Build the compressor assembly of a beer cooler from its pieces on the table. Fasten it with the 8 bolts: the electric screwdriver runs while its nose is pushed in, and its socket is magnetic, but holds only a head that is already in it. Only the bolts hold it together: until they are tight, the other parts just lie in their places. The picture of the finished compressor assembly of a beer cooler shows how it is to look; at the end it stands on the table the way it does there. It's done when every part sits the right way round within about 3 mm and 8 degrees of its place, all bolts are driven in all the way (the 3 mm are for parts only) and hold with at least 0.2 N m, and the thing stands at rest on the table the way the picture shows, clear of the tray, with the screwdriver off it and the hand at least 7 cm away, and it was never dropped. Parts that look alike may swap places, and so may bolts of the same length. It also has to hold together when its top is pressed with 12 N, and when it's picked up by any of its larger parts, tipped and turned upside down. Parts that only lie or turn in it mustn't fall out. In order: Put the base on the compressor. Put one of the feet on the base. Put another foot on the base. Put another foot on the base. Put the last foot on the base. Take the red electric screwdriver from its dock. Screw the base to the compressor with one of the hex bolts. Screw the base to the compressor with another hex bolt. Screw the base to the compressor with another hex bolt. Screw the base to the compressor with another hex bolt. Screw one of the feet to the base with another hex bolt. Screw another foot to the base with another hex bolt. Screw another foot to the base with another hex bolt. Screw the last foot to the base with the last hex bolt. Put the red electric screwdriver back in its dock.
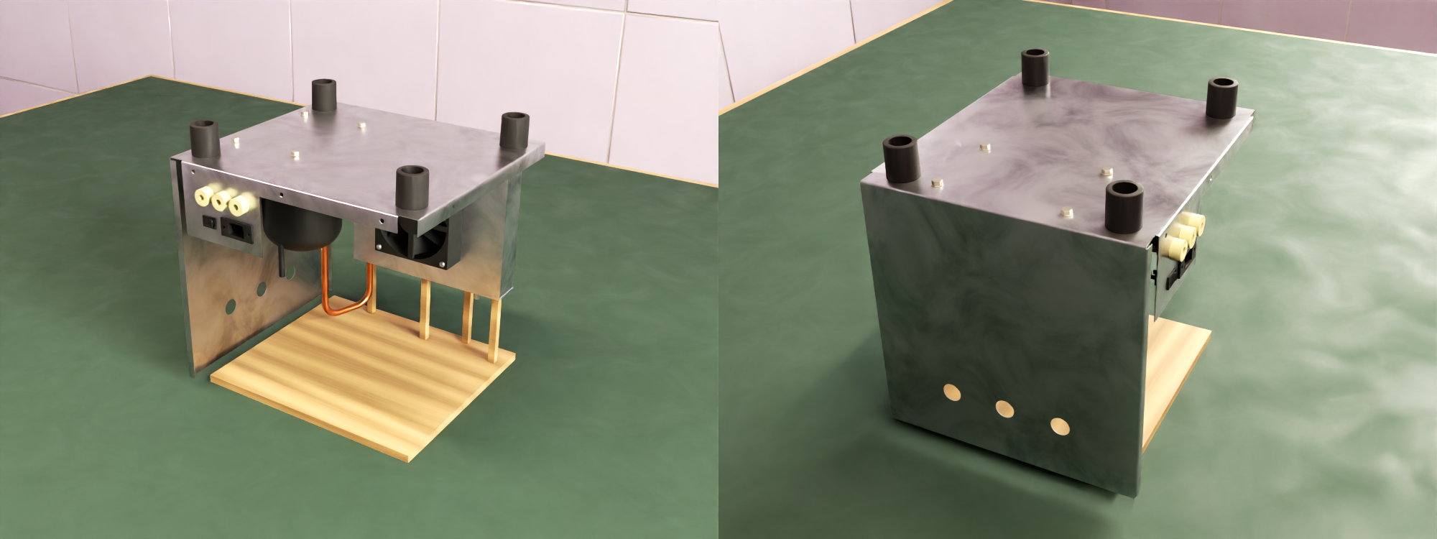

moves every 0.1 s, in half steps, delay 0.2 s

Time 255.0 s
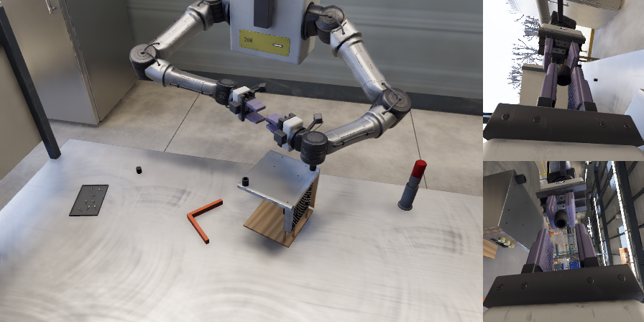C540 R516667504563500422500400500033e415655573 L523667499440500580501600501018e618664509

hold
hold
hold
hold
hold
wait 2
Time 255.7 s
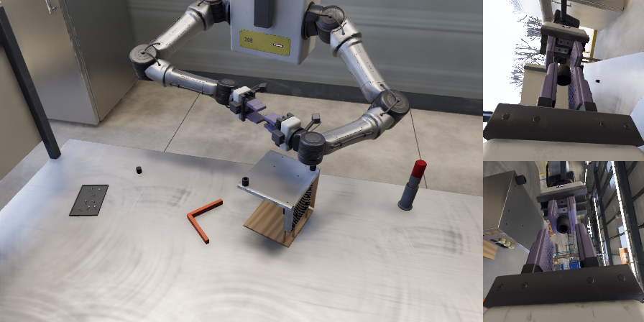C540 R516667504563500422500400500033e415655573 L522667499440499580501600502018e617665509

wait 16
R503500497
R510500490
R515500484
R516500482
R514500485
R511500485
R508498488
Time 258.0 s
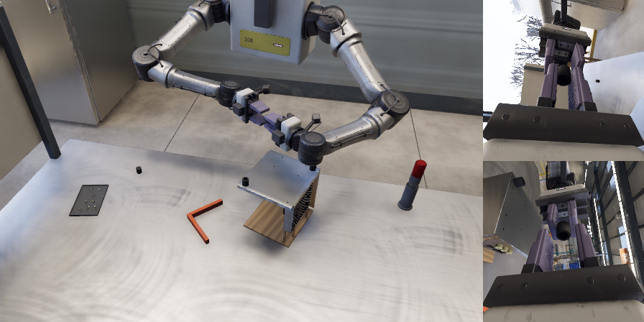C540 R519667501563500422500400500033e417655571 L522667498440499580501600502018e617665509

hold
R501500499
hold
hold
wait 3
R500500500500500500467
